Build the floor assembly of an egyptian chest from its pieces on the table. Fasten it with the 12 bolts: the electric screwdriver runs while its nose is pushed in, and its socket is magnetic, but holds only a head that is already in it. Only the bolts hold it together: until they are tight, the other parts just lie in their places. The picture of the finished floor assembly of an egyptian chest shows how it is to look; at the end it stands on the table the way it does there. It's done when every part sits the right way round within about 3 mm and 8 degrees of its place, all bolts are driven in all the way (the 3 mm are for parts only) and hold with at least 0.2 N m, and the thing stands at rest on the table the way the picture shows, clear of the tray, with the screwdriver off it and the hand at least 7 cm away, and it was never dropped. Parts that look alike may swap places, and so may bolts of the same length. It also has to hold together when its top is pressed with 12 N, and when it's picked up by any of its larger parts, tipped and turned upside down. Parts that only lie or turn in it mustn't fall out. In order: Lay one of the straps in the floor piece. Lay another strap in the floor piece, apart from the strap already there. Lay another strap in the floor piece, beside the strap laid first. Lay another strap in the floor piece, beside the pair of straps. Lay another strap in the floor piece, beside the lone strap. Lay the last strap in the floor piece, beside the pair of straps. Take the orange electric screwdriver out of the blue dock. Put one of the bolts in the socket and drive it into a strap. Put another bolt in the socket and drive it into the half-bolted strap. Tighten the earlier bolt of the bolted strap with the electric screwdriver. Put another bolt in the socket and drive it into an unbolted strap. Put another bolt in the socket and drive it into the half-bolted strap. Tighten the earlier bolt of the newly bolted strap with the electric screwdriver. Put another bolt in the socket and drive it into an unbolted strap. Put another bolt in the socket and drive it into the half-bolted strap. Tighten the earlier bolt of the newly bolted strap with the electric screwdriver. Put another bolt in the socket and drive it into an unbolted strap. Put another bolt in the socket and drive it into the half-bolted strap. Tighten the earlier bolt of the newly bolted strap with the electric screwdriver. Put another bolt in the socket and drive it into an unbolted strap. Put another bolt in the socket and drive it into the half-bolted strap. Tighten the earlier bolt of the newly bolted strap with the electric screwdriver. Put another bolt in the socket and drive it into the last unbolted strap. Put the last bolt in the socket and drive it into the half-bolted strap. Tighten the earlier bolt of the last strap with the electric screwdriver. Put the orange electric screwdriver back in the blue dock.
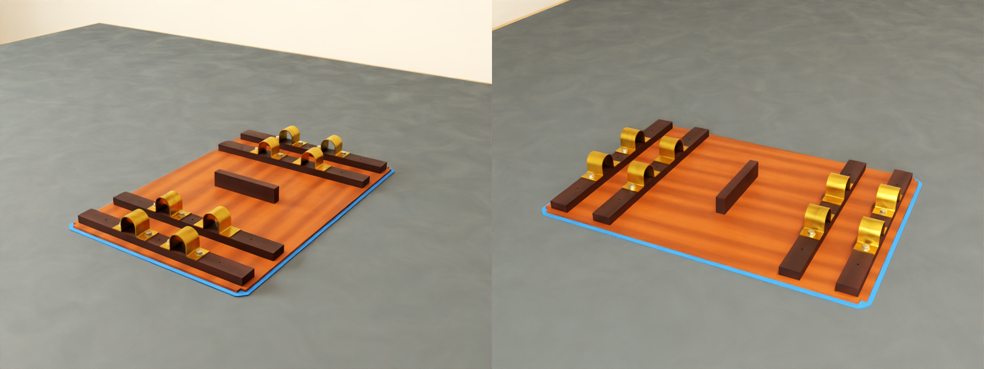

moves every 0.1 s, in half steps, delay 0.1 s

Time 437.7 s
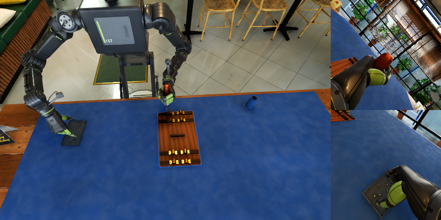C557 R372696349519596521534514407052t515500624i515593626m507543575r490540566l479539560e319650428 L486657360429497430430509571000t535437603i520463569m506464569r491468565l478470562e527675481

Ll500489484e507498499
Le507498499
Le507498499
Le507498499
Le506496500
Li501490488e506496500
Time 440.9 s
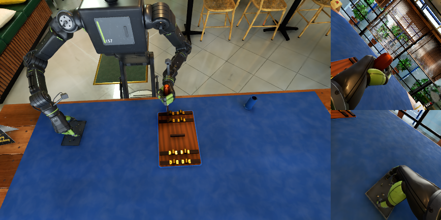C557 R374700350518596521534514407042t515507622i515585620m507543575r490540566l479539560e319652429 L486656360429497430430509571000t535437603i520463569m505464569r491468565l478470562e527675481

R502484496497500500500t500509487i501490491 Le506498500
R502490493496500498500t501511493i501490496 Le506498500
R502498490494502497500t501510497i501491499 Le507498499
R503504489493502498500t502511499i502488500 Le507498499
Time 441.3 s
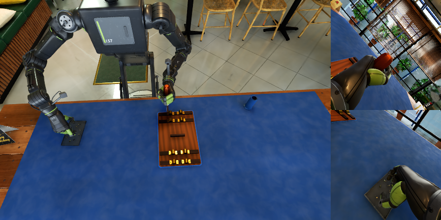C557 R374697349519596519533512406021t516521607i517572608m507543575r490540566l479539560e319651428 L486656360429497430430510571000t535437603i520463569m505464569r491468565l478470562e527675481

R503506489493502498500t501507500i502489500 Le507498499
R503508489492502497500i501495500 Lm500490488e507496499
R502510487492502497500t500505500i500497500 Le506498500
R502512487493502498500t500502500i500498500 Le504498499
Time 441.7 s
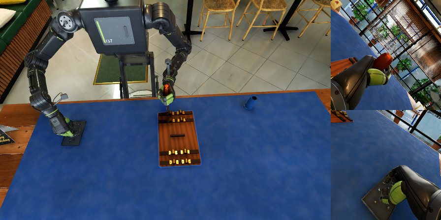C557 R375699346521597513532506406007t518530607i518561608m507543575r490540566l479539560e320652429 L486656360429497430430510571000t535437603i520463569m505464569r491468565l478470562e527675481

R502512487493502498500t500502497i501491496m500500498r500500499l500500499 Le507498499
R502512490494502497500t501511493i503485491m500500497r500500497l500500497 Le507496499
R502510493496502498500t502516491i504484489m500500497 Le507498499
Rt500495503i499507504m500500499r500500499l501500500 Ll500489483e506498500
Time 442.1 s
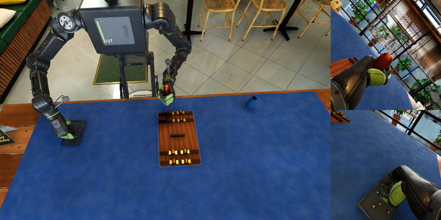C557 R375702343523597509531501405000t518538603i520550603m507543572r490540564l479539558e321654429 L486656360429497430430510571000t535437603i520463569m505464569r491468565l478470562e527675481

Rt499496504i498509505m500500502r500500502l500500502 Le506498500
R500498500499500499500 Le507496499
Rr500500502 Lm500490489
hold
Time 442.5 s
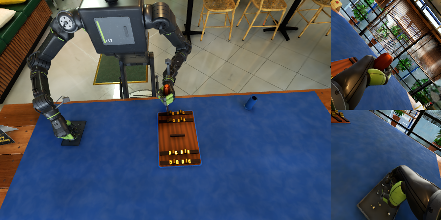C557 R375703343524597508531500405001t517534606i518559608m507543574r490540565l479539559e321655430 L486656360429497430430510571000t535437603i520463569m505464569r491468565l479470562e527675481

hold
R501498501
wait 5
Lr499489486
Li502490489
hold
R501502499
R503506497500498500500 Lr499489487l499489484
